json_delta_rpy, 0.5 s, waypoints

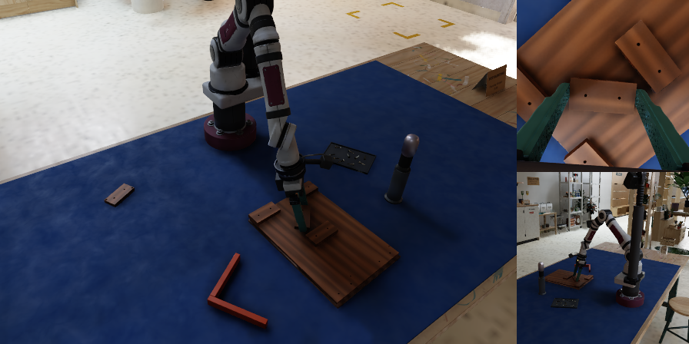R 431 -42 31, 17 20 -97, 76 -65 0, 75. Camera 923 -510 741, -63 42 -65, 55 83 1

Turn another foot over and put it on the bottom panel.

{"arm": {"position": {"x": 0.9, "y": 1.0, "z": 11.0}, "rotation": {"roll": 0.0, "pitch": 0.1, "yaw": 0.0}, "grip": 0.81}}
